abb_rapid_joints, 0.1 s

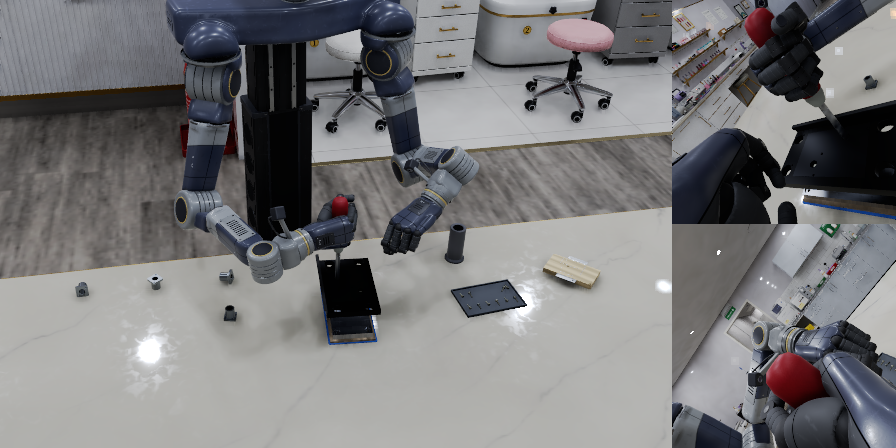R joints 40 20 -52 81 113 -91 3, 347 1 248, -77 63 10, 64 76 9, 0, tips 35 62 104, 20 35 71, 5 36 69, -9 32 63, -22 31 60. L joints 43 19 -45 103 60 -85 -53, 440 80 147, 10 -27 -96, -35 89 -29, 6, tips 18 -32 106, 18 -62 108, 7 -44 74, -10 -40 66, -21 -39 60. Torso joints 592. Base. Camera 1615 -572 1149, -75 33 -57, 38 92 2
T_ROB_R: MoveAbsJ [39.8,20.0,-52.3,81.1,113.2,-91.3,3.1], vmax, fine, tool0;
T_ROB_R: g_MoveTo 0.0;
T_ROB_R: Set_thumb [35.4,61.9,103.5];
T_ROB_R: Set_index [19.6,35.0,70.9];
T_ROB_R: Set_middle [5.4,36.0,68.8];
T_ROB_R: Set_ring [-9.1,32.2,63.3];
T_ROB_R: Set_little [-21.7,31.1,60.4];
T_ROB_L: MoveAbsJ [42.8,19.0,-44.6,102.9,60.3,-85.2,-52.8], vmax, fine, tool0;
T_ROB_L: g_MoveTo 5.8;
T_ROB_L: Set_thumb [17.7,-32.1,106.4];
T_ROB_L: Set_index [18.0,-61.9,108.0];
T_ROB_L: Set_middle [6.6,-43.9,74.1];
T_ROB_L: Set_ring [-9.9,-40.0,65.9];
T_ROB_L: Set_little [-21.0,-38.9,59.6];
Set_torso [592.3];
Set_base [0.0,0.0,0.0];

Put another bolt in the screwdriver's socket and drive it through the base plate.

T_ROB_R: MoveAbsJ [39.7,20.0,-52.4,81.1,113.1,-91.1,3.2], vmax, fine, tool0;
T_ROB_R: Set_thumb [34.1,64.4,102.7];
T_ROB_R: Set_index [21.5,46.5,57.4];
T_ROB_R: Set_middle [5.4,43.2,58.9];
T_ROB_R: Set_ring [-9.8,41.3,54.4];
T_ROB_R: Set_little [-21.7,39.1,48.4];
T_ROB_L: MoveAbsJ [42.8,19.0,-44.6,102.9,60.3,-85.1,-52.8], vmax, fine, tool0;
T_ROB_L: g_MoveTo 6.0;
T_ROB_L: Set_thumb [17.8,-32.1,106.4];
T_ROB_L: Set_index [17.9,-62.0,108.0];
T_ROB_L: Set_middle [6.6,-44.0,74.2];
T_ROB_L: Set_ring [-9.9,-39.9,65.9];
T_ROB_L: Set_little [-21.6,-38.9,59.7];
